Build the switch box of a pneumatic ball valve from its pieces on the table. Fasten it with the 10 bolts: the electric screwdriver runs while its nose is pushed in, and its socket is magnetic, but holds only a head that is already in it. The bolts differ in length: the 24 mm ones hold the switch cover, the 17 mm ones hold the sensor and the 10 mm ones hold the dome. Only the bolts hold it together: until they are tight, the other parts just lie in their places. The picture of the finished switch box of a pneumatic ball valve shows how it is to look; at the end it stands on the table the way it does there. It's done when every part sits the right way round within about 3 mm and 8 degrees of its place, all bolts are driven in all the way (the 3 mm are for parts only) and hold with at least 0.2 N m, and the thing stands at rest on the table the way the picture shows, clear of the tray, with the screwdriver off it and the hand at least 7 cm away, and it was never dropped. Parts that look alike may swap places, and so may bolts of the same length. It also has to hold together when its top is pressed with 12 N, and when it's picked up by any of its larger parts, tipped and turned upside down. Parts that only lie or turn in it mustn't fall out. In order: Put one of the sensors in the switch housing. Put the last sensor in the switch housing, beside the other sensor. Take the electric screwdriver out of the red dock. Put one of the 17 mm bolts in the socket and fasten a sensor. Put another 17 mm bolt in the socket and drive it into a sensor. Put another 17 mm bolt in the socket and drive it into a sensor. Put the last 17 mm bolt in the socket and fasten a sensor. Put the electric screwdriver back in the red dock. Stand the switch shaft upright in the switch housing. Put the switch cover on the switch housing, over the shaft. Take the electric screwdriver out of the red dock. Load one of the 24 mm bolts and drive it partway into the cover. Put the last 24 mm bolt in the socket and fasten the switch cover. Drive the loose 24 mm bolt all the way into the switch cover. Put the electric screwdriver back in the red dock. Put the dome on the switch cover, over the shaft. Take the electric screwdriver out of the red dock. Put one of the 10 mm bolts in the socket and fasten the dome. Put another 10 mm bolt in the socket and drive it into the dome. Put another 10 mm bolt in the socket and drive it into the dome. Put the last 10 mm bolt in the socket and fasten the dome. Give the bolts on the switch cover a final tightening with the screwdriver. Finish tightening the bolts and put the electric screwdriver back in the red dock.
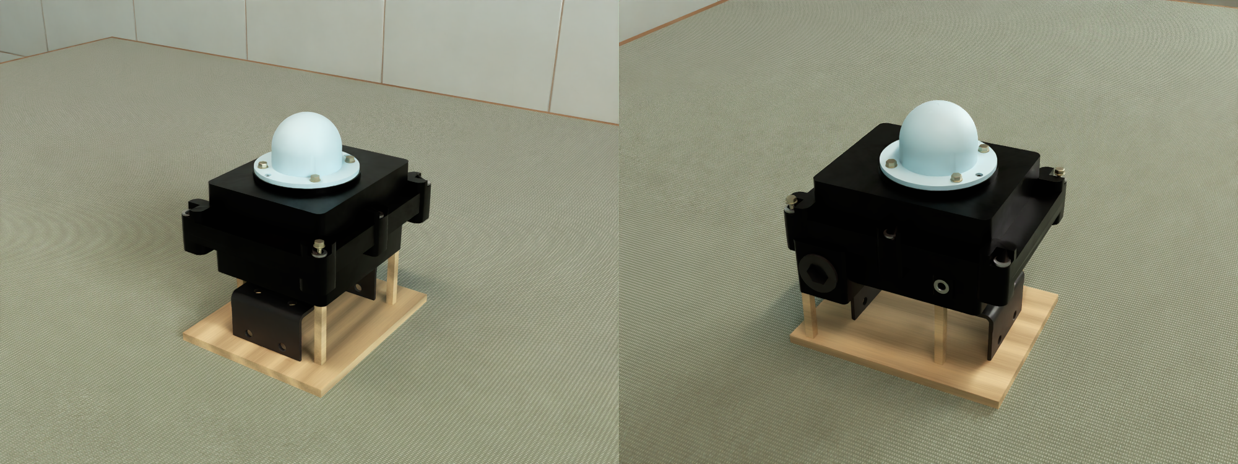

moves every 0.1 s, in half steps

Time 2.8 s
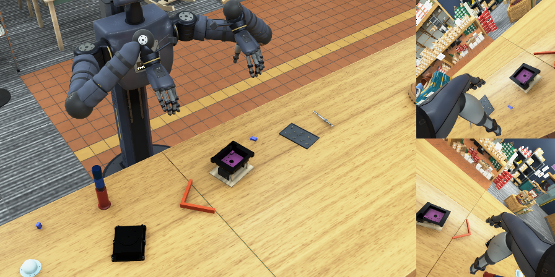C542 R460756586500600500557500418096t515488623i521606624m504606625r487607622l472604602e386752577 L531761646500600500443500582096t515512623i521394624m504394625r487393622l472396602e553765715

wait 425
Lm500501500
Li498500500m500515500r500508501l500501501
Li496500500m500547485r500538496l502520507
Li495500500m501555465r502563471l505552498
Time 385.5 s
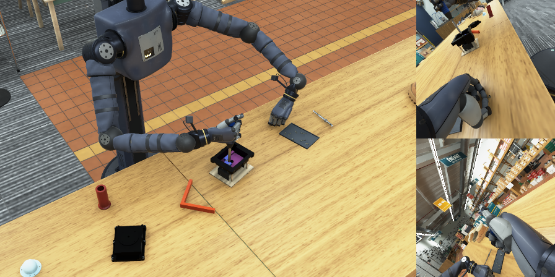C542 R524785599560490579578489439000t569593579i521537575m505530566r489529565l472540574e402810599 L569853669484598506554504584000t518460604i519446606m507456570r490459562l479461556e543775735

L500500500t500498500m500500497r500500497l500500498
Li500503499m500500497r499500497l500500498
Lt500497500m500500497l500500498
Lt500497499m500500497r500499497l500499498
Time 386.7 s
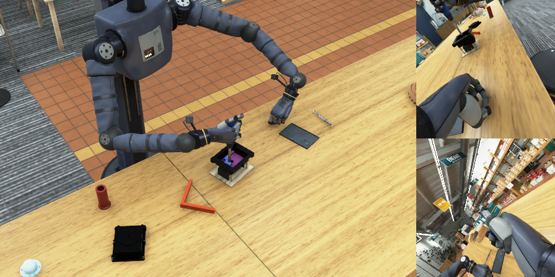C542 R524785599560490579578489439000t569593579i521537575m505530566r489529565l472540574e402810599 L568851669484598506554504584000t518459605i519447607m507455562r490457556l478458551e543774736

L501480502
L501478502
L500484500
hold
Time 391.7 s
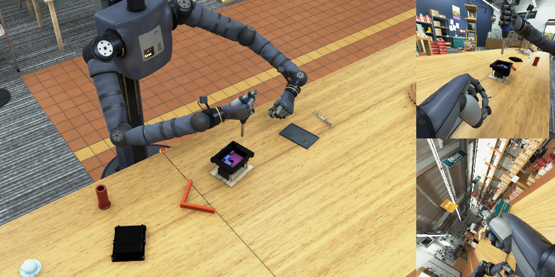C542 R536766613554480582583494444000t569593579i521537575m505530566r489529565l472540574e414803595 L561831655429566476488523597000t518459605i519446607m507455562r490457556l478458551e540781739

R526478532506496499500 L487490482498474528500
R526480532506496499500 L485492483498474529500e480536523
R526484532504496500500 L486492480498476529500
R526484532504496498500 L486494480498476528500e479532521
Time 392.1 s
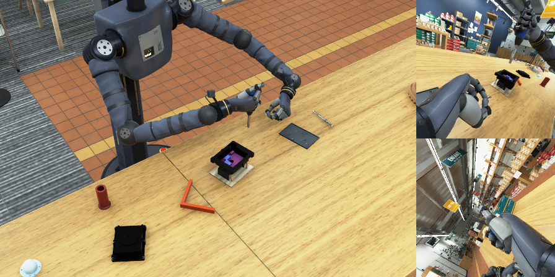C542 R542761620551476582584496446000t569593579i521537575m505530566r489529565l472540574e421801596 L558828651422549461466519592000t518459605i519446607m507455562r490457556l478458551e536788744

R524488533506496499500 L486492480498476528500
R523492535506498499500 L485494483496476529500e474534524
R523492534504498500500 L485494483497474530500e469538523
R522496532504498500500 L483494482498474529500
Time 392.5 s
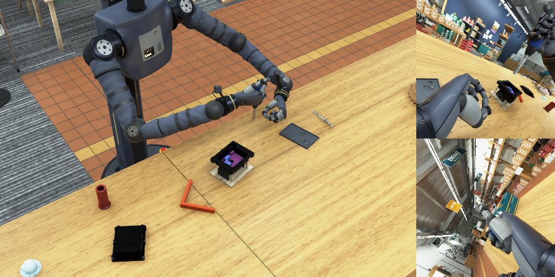C542 R547760627549471582586498448000t569593579i521537575m505530566r489529565l472540574e427801600 L555826646422531445446511583000t518459605i519446607m507455562r490457556l478458551e530796749

R519502531504498498500 L482492480498476528500e473528522
R518508529502496499500 L481490478498476528500e468532517
R516508525503496501500 L481490478498476529500
R510510517m500502494 L481490478498476529500
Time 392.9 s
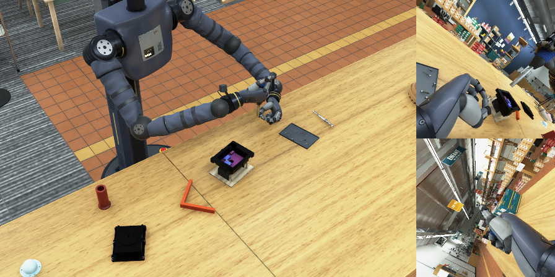C542 R551761633547469583587499450000t569593579i521537575m505530566r489529565l472540574e432803606 L551824641429514431430499572000t518459605i519446607m507455562r490457556l478458551e524801753

R505514511 L478490477498476528500e472526515
R503514505 L478488477498478523500
R502512504500500500500 L481486478499482521500e480516505
R502506504 L483484477499490512500
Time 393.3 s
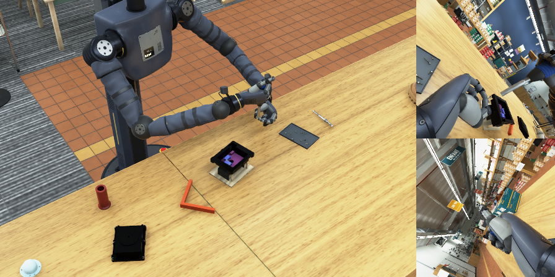C542 R552764635547468582587499450000t569593579i521537575m505530566r489529565l472540574e433805609 L548821635438502421422487561000t518459605i519447607m507455562r490457556l478458551e519806756

L483482477
L489488485t500496498
hold
hold
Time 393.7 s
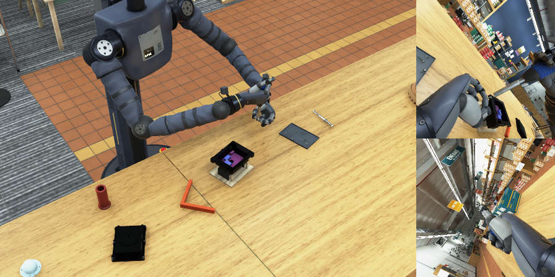C542 R552765635547468582587499450000t569593579i521537575m505530566r489529565l472540574e433805610 L546819633439501421422487561000t518459605i519446607m507455562r490457556l478458551e519806755

hold
hold
hold
hold
hold
R498498501
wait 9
L500498500501504502500
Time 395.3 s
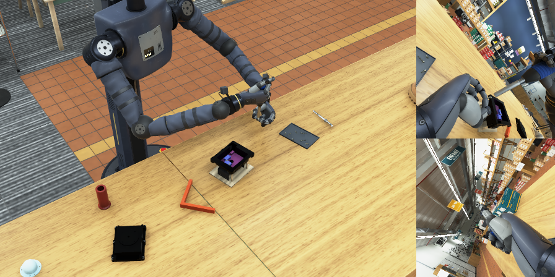C542 R552764635547468582587499450000t569593579i521537575m505530566r489529565l472540574e432805609 L546819633439501421422487561000t518459605i519446607m507455562r490457556l478458551e519806755

L500496500501508502500
L502496499499512503500
L501494497500514504500
L499494498502514504500
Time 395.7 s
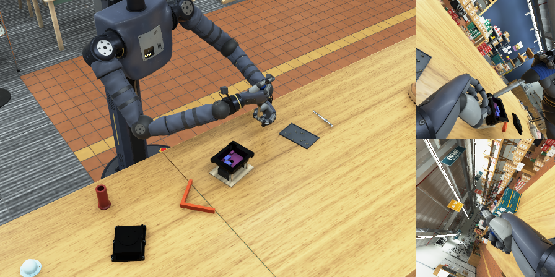C542 R552764635547468582587499450000t569593579i521537575m505530566r489529565l472540574e432805609 L546818632432500426427485567000t518459605i519446607m507455562r490457556l478458551e521804753

L497496499501512502500
L497496499500508500500
hold
hold
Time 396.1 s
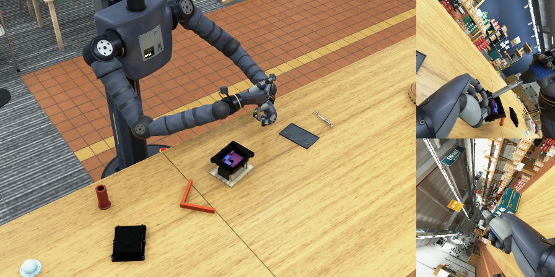C542 R552764635547468582587499450000t569593579i521537575m505530566r489529565l472540574e432805609 L546817632428500431431484571000t518459605i519446607m507455562r490457556l478458551e523803751

hold
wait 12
L500498500498502501500
L499498498499504503500
L499496498501504502500
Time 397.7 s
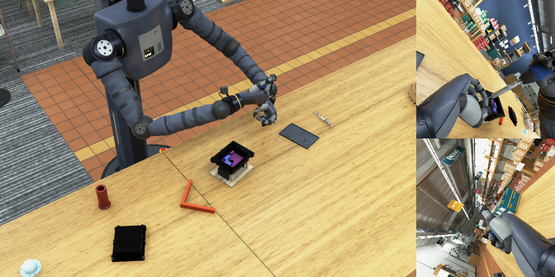C542 R552764635547468582587499450000t569593579i521537575m505530566r489529565l472540574e432805609 L545817632427499432433484572000t518459605i519446607m507455562r490457556l478458551e523803750

L499496498
L500496500500502500500
hold
L500498500
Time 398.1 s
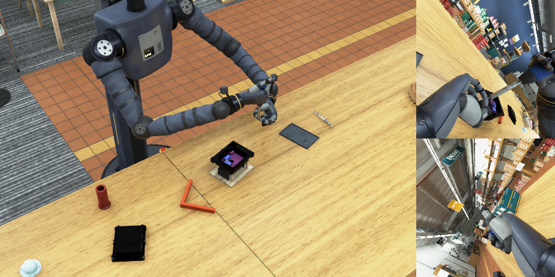C542 R552764635547468582587499450000t569593579i521537575m505530566r489529565l472540574e432805609 L546816632426499433434483573000t518459605i519446607m507455562r490457556l478458551e524803749

hold
hold
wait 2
R500498500500500500500
hold
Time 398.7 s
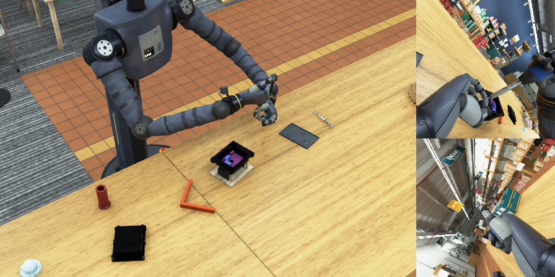C542 R552764635547468582587499450000t569593579i521537575m505530566r489529565l472540574e433805609 L546816632426499433434484573000t518459605i519446607m507455562r490457556l478458551e524803749

hold
hold
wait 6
L499498503
hold
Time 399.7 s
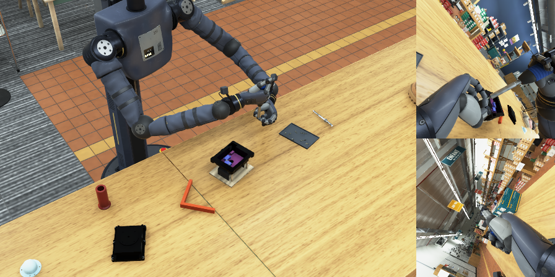C542 R552764635547468582587499450000t569593579i521537575m505530566r489529565l472540574e433805610 L546816632426499433434484573000t518459605i519446607m507455562r490457556l478458551e524803750

hold
hold
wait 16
L500500500500502500500
L500500500501510502500i501504498
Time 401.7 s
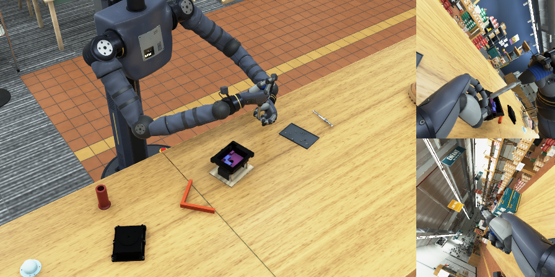C542 R552764635547468582587499450000t569593579i521537575m505530566r489529565l472540574e433805610 L546816632426499433434483574000t518459605i519446607m507455562r490457556l478458551e524803749

L498498501500518504500
L499496498500522504500
L499498498500522504500
L501498497501522506500
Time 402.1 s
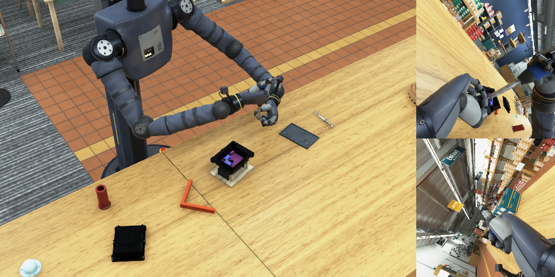C542 R552764635547468582587499450000t569593579i521537575m505530566r489529565l472540574e433805609 L545816633417496445447481582000t517459605i519446607m507455562r490457556l478458551e526801743

L502498499501522506500
L501498497500522504500
L501498497500522504500
L499498498500522504500
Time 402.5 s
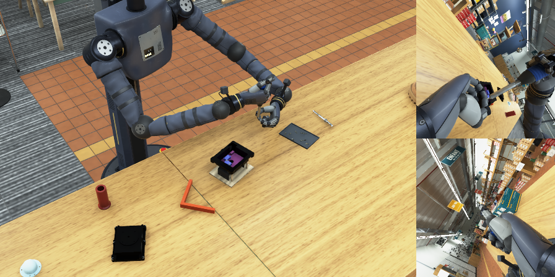C542 R552764635547468582587499450000t569593579i521537575m505530566r489529565l472540574e433805609 L545816633409492459462479590000t517459605i519446607m507455562r490457556l478458551e529798733

L499498498500520504500
L499498498501512502500
hold
hold
